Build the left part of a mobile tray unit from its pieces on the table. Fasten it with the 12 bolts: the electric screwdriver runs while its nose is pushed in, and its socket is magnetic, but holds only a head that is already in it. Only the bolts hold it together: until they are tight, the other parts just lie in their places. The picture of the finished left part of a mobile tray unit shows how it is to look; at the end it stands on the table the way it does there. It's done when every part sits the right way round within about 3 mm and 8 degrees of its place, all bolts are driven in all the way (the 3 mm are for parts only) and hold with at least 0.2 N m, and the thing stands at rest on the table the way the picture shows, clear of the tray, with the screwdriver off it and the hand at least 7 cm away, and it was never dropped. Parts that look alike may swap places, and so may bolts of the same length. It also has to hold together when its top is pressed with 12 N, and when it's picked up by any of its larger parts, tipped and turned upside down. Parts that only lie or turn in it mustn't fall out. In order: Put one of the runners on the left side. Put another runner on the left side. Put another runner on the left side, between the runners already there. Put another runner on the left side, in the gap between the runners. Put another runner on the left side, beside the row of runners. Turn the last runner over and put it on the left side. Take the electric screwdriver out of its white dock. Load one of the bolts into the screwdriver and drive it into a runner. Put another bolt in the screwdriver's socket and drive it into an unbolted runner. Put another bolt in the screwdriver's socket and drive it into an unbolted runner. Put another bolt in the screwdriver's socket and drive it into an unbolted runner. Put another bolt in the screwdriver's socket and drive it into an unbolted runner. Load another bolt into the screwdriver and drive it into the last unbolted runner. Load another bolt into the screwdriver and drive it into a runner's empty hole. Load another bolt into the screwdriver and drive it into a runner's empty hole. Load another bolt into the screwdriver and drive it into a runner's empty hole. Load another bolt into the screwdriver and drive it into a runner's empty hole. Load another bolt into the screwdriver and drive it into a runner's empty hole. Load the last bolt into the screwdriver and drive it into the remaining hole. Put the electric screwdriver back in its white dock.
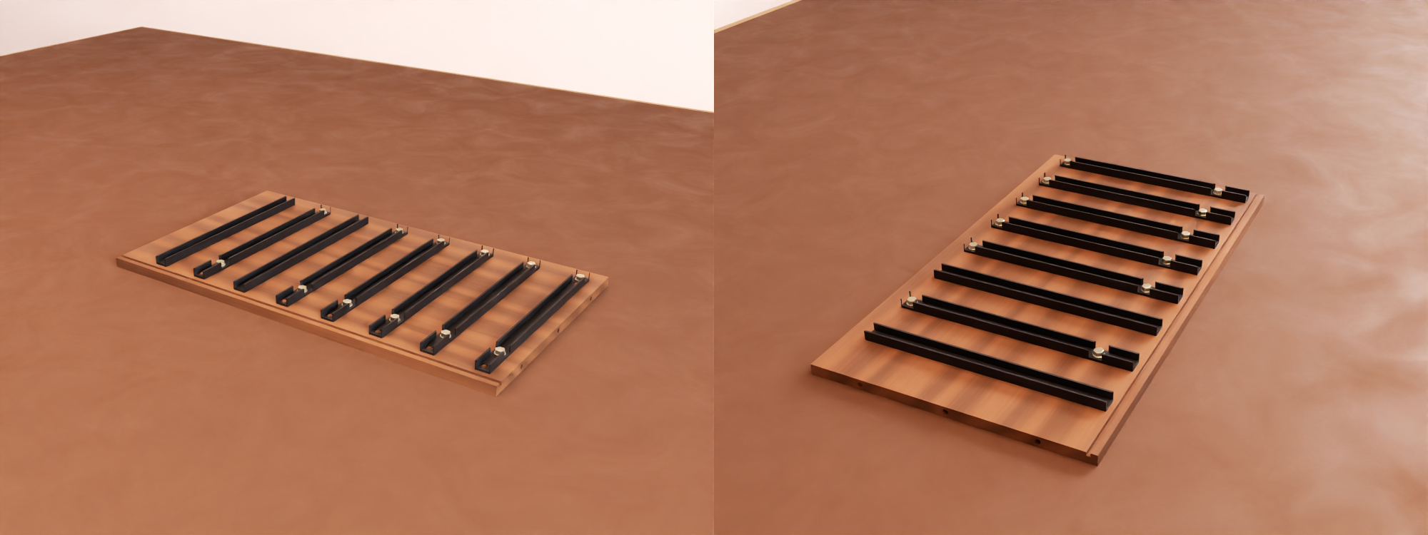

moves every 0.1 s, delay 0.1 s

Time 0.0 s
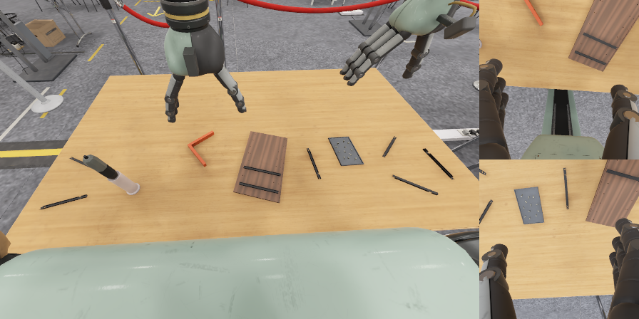C558 R583554341500600500400500494126t500425645i523574647m500574647r477574647e601480267 L481559315500600500600500506126t500576645i523426647m500426647r477426647e414486283 E497558

R499499499 L499499499
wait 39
R499494498e499495502 L499495498
R499486498e499487502 L499486498e500487501
R499478498e499479502 L499479499e500480501
R499475499e499476503 L499476499e500476501
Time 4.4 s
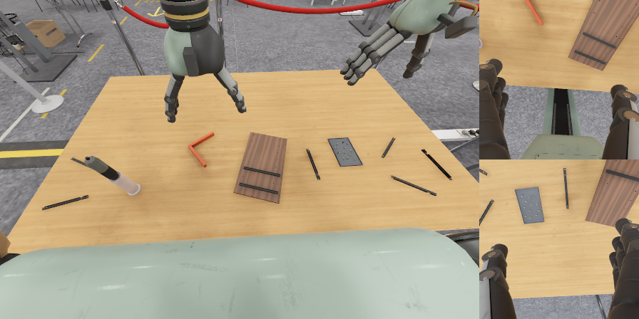C558 R583554341500600500400500494126t500425645i523574647m500574647r477574647e601480266 L481558315500600500600500506126t500576645i523426647m500426647r477426647e414486283 E497558

R499475499e499475503 L499475499e500476502
R499480499e500480503 L499480499e500480502
R499487499 L499488499
hold
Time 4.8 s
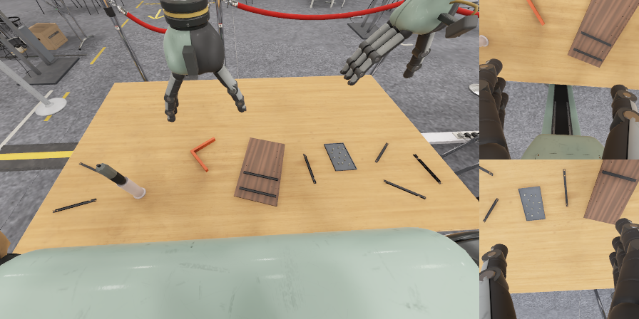C558 R583554341500600500400500494126t500425645i523574647m500574647r477574647e601479266 L481558315500600500600500506126t500576645i523426647m500426647r477426647e414485283 E497558

hold
hold
hold
hold
hold
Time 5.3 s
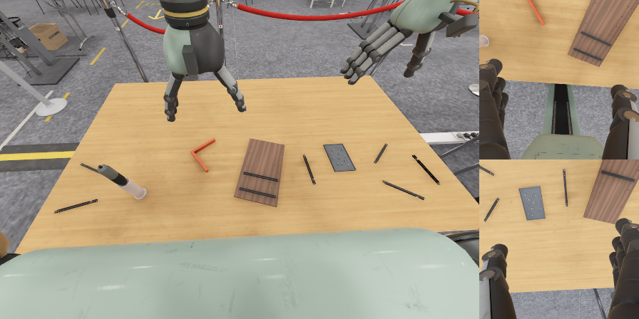C558 R583553341500600500400500494126t500425645i523574647m500574647r477574647e600480266 L481558315500600500600500506126t500576645i523426647m500426647r477426647e414486283 E497558

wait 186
E495499
E475496
E448492
E429490
E431490
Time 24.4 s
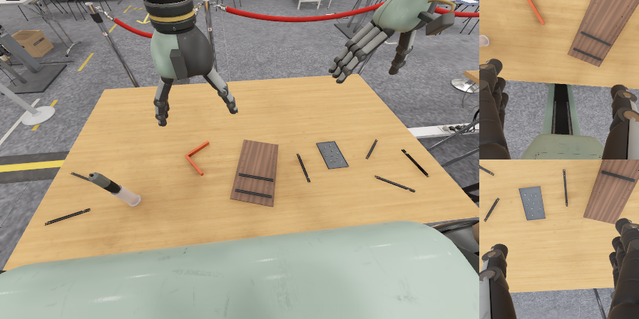C557 R573554347500600500401500486126t500425645i523574647m500574647r477574647e597480275 L474558313500600500599500514126t500576645i523426647m500426647r477426647e409486275 E492557

E454493
hold
hold
hold
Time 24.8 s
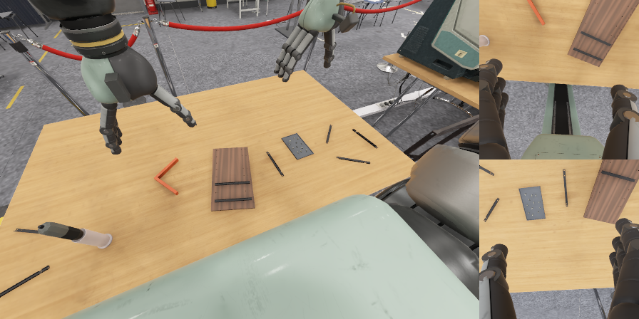C555 R543554361500600500407500463126t500425645i523574647m500574647r477574647e583481296 L454559304500600500593500537126t500576645i523426647m500426647r477426647e401487252 E479555

hold
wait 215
E502500
E518500
E547500
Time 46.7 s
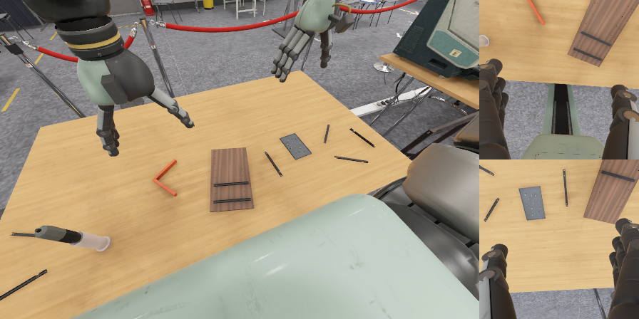C555 R543554361500600500407500463126t500425645i523574647m500574647r477574647e583481296 L454559304500600500593500537126t500576645i523426647m500426647r477426647e401487252 E478555

E581500
E609500
E623500
E617500
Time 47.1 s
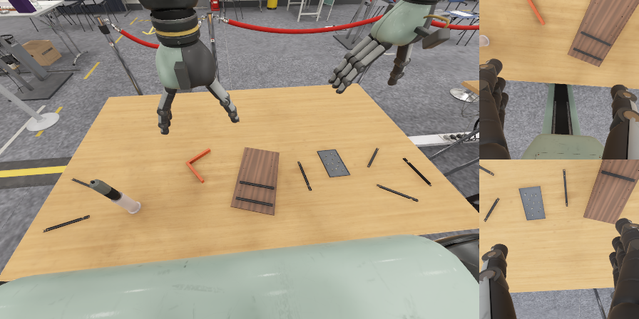C555 R586554338500600500400500497126t500425645i523574647m500574647r477574647e601481263 L483559314500600500600500503126t500576645i523426647m500426647r477426647e415487284 E498555

E595500
E561500
hold
L499500499
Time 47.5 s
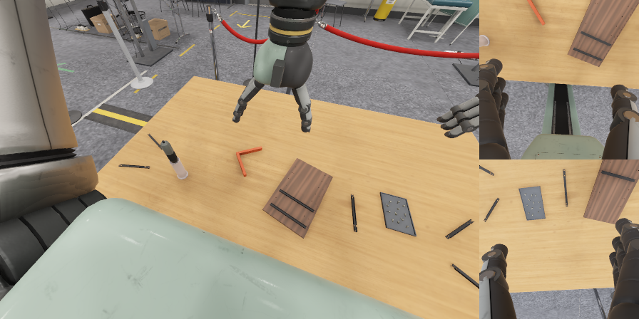C555 R622554296500600500406500535126t500425645i523574647m500574647r477574647e608481222 L518559314500600500594500465126t500576645i523426647m500426647r477426647e444487312 E521555

hold
hold
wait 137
E489500
E466500
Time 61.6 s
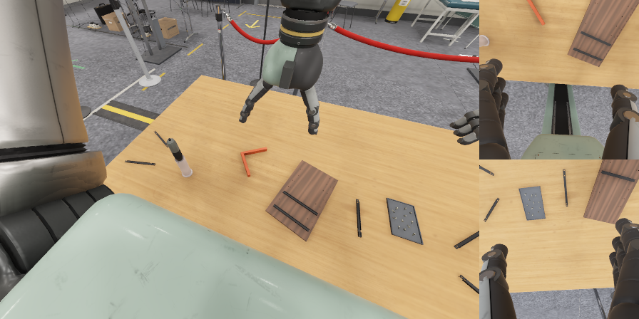C555 R623554294500600500407500537126t500425645i523574647m500574647r477574647e607481219 L520559313500600500593500463126t500576645i523426647m500426647r477426647e445487313 E522555

E438500
E420500
E425500
E449500
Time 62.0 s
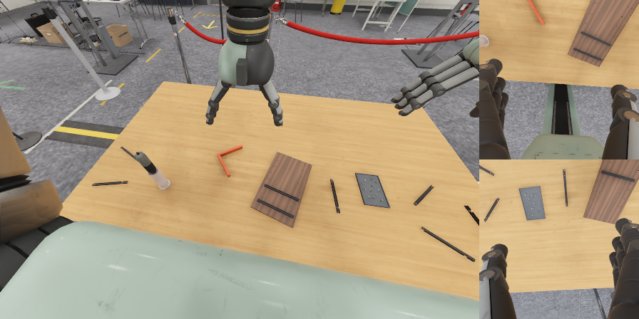C555 R603554323500600500401500513126t500425645i523574647m500574647r477574647e606481246 L497559316500600500599500488126t500576645i523426647m500426647r477426647e426487297 E507555

hold
hold
hold
hold
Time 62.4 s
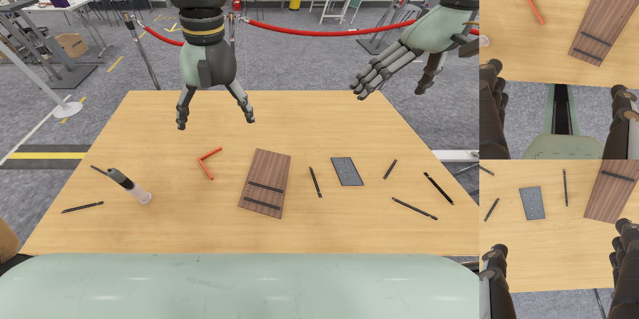C555 R589554335500600500400500499126t500425645i523574647m500574647r477574647e602481260 L486559315500600500600500501126t500576645i523426647m500426647r477426647e417487286 E500555

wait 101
Ri500505498r500505498
Ri500514493r500514493
Ri500523487r500523487
hold
Ri500513491r500513491
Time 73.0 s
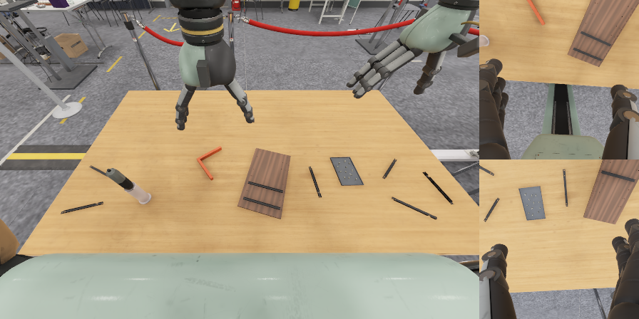C555 R589554335500600500400500499126t500425645i523587641m500574647r477587641e602481260 L486559315500600500600500501126t500576645i523426647m500426647r477426647e417487286 E500555

Ri500509493r500509493
hold
hold
hold
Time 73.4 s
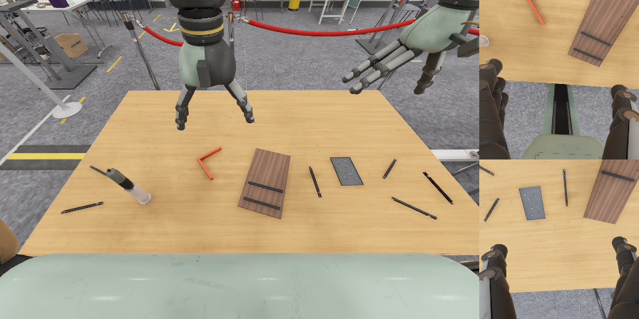C555 R589554335500600500400500499126t500424645i523602630m500574647r477602630e602481260 L486559315500600500600500501126t500576645i523426647m500426647r477426647e417487286 E500555

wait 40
R500499498
R503499497501501500500
R506498496501503500500
R510497495502504500500e505498494
R514497494502505501500
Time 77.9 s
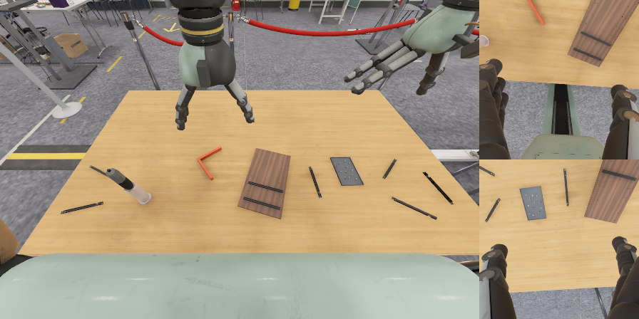C555 R590554335500600501400500501126t500424645i523603629m500574647r477603629e604481259 L486559315500600500600500501126t500576645i523426647m500426647r477426647e417487286 E500555

R516498492502506501500e508500489
R519499491503508501500
R521499489503509502500e511503483
R523500487503509503500
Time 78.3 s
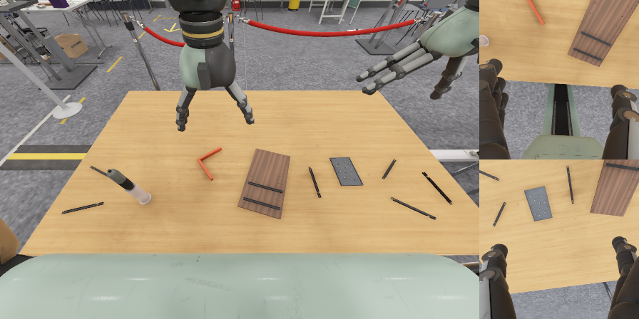C555 R598555332498600504401498511126t500424645i523603629m500574647r477603629e608482253 L486560315500600500600500501126t500576645i523426647m500426647r477426647e417488287 E500555

R524501486503510503500e513505479
R525504485503511503500e514506477
R524506484504511504500e515509476
R523509483504512506500e518513475
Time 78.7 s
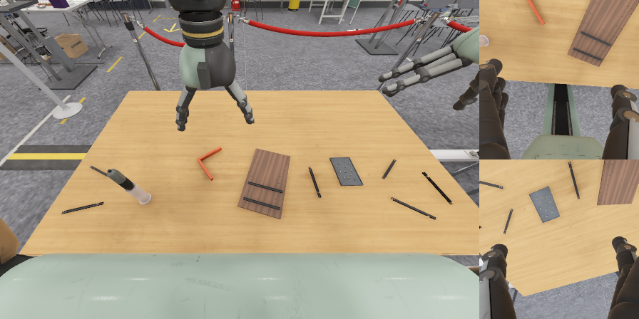C555 R609556327494599510404492526126t500424645i523603629m500574647r477603629e614484244 L486560315500600500600500501126t500576645i523426647m500426647r477426647e417488287 E500555

R522512482503512507500e518516475
R519516482503512507500e519518475
R515519484503512508500e519521476
R510522485503512510500e520525477
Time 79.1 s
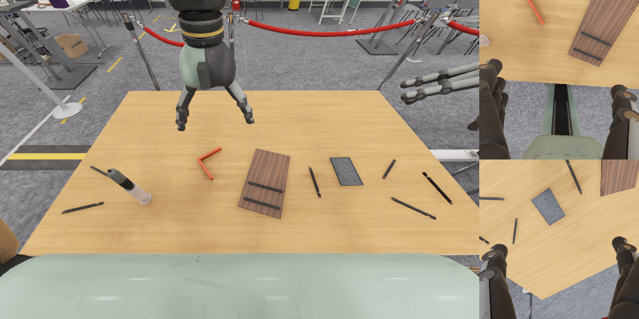C555 R618561320487598516411481542126t500424645i523603629m500574647r477603629e622491232 L486560315500600500600500501126t500576645i523426647m500426647r477426647e416488287 E500555

R505526486503511511500e520528478
R499528489502510511500
R494529492502509512500e518533485
R489531495501507513500
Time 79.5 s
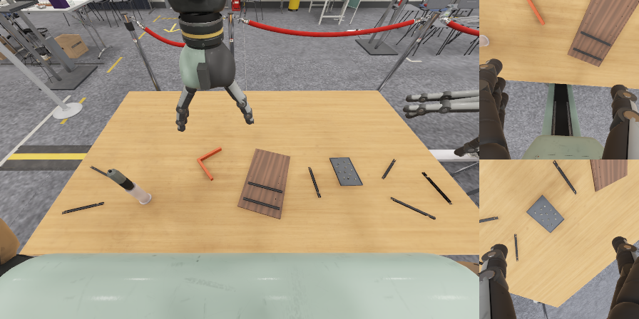C555 R621573315474594524424465555126t500424645i523603629m500574647r477603629e631504222 L486560315500600500600500501126t500576645i523426647m500426647r477426647e416488287 E500555

R484531497501505512500
R479531500501504512500e516539497
R476532502501502511500e516542502
R475532504500499510500e513541507
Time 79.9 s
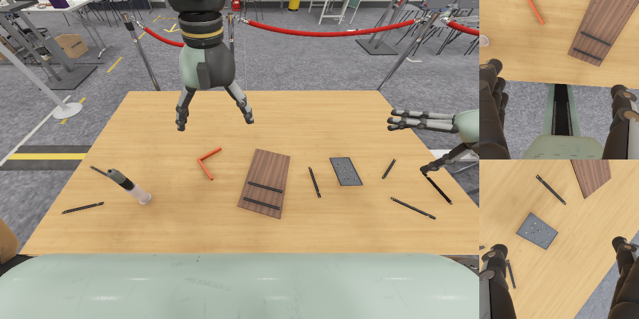C555 R615585314461588527435453560126t500424645i523603629m500574647r477603629e638519218 L485560315500600500600500501126t500576645i523426647m500426647r477426647e416488287 E500555

R473532505500498508500e511539513
R471533506500496506500e510538517
R469530508500493504500e507532522
R467531507499491503500e505531527
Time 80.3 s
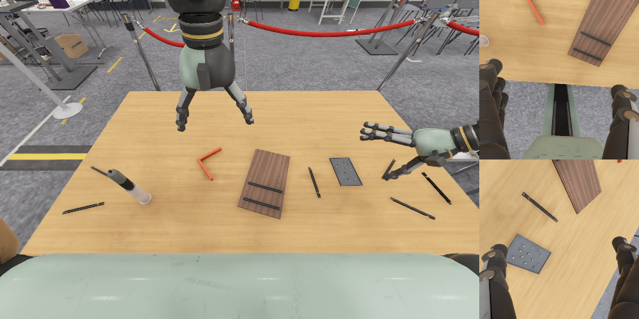C555 R602602317448581526442443558126t500424645i523603629m500574647r477603629e643537222 L485561315500600500600500501126t500576645i523426647m500426647r477426647e416488287 E500555

R467527507499490501500
R466523507500490499500
R467523505500489498500
R468519505500488496500e497514534
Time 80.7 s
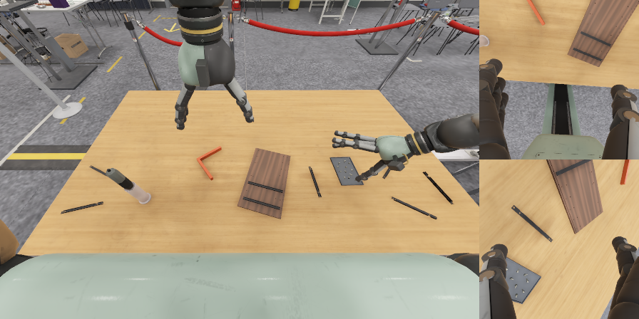C555 R588613320443580517435443550126t500424645i523603629m500574647r477603629e645546234 L485559315500600500600500501126t500576645i523426647m500426647r477426647e416487286 E500555

R471516505501488495500e496507535 Le501499502
R474515504501487493500
R476514503501486491500e492498538
R479511503501485490500e491490538 Le501499500
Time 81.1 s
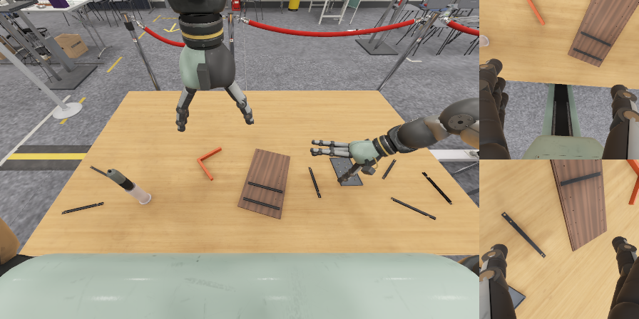C555 R577622322445583508425447538126t500424645i523603629m500574647r477603629e643552247 L485560315500600500600500501126t500576645i523426647m500426647r477426647e416488287 E500555

R486510502501488490500e491489532
R492507502502489489500e491488527 Le502503500
R496506501502490489500e490485526
R500505501501490489500e490486523 Le501503500
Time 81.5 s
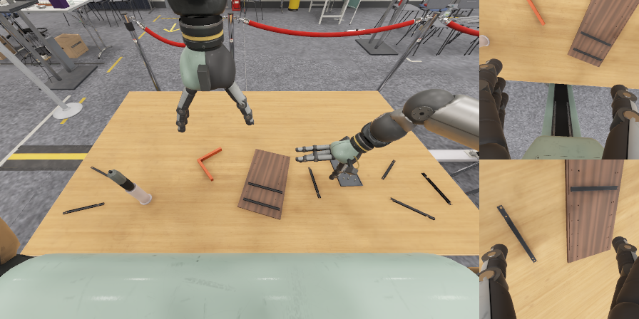C555 R571627324458591500411459521126t500424645i523603629m500574647r477603629e640548261 L486561315500600500600500501126t500576645i523426647m500426647r477426647e416488287 E500555

R502503502501491490500e490484521
R506501503502493489500e490485517
R507499503502494489500e490482515
R509499502502494490500e491484513
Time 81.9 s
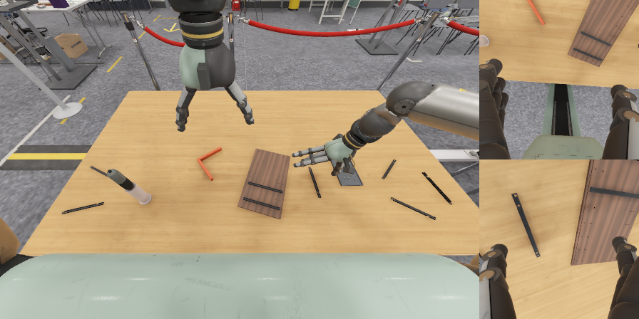C555 R573629325473596498404473508126t500424645i523603629m500574647r477603629e635541269 L486560315500600500600500501126t500576645i523426647m500426647r477426647e417488287 E500555

R509497503502494491500e492484512
R509497503501495492500
R509498502501497493500e492488508
R508497502501497494500
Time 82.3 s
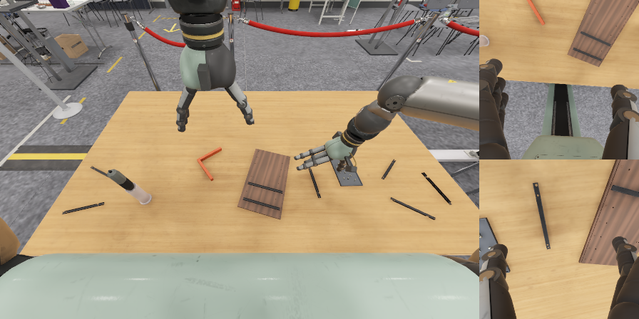C555 R577629327486599498401486499126t500424645i523603629m500574647r477603629e632535274 L486561315500600500600500501126t500576645i523426647m500426647r477426647e417488287 E500555

R506496501501498495500e494490505
R505497500501499496500
R503498500501499497500
hold
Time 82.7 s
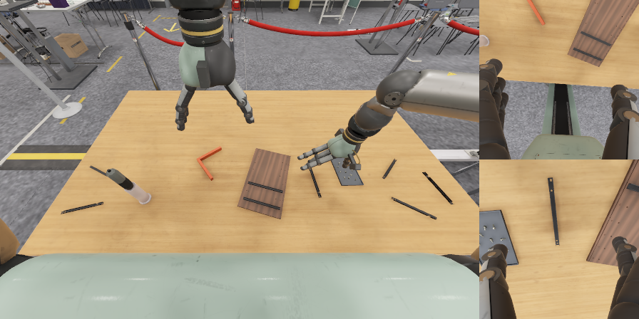C555 R581627327494600500400494496126t500424645i523603629m500574647r477603629e630530275 L486559315500600500600500501126t500576645i523426647m500426647r477426647e417488286 E500555

hold
hold
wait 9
Rt500501500
R499503499t500504500m500496500 L496502501
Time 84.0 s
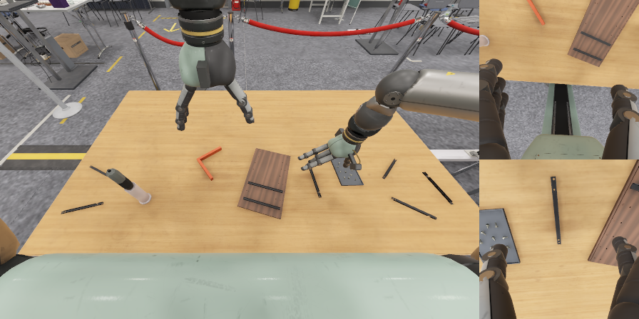C555 R581627328495600500400495495126t500424645i523603629m500574647r477603629e630530275 L486559315500600500600500501126t500576645i523426647m500426647r477426647e417488286 E500555

R500509498t500507500m500493500 L492506504e496499499
R499519498t500509500m500490500 L486513509e492497496
R499528499t500510500m500490500e498516509 L481520514e490497494
R499534500t500509500m500490500 L476527519e490499493
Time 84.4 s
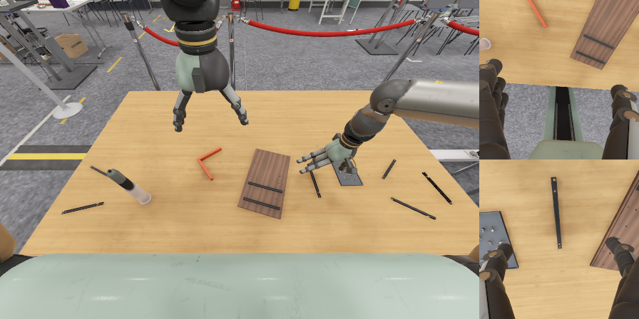C555 R581632327495600500400495495117t500431645i523603629m500566647r477603629e630532276 L483563317499600500600501501126t500576645i523426647m500426647r477426647e415488286 E500555

R499537499t500508499m500490499e499526509 L472530522e489504498
R499532499t500506499m500489499 L471532521
R499527498t500506500m500489500 L470534520
R498518498t500507500m500489498 L470535520
